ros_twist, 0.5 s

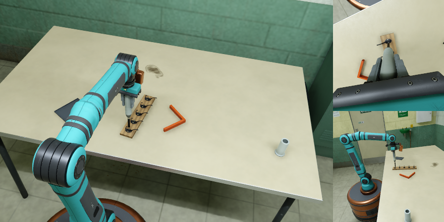R 469 170 188, 0 0 -100, -29 96 0, 30. Base. Camera -300 -555 1199, 59 39 -71, 60 -80 5

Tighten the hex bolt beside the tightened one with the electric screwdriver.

twist: {linear: {x: 0.000, y: 0.001, z: -0.027}, angular: {x: 0.00, y: 0.00, z: 0.00}}
gripper: {position: 0.001}
cmd_vel: {linear: {x: 0.000, y: 0.000}, angular: {z: 0.000}}
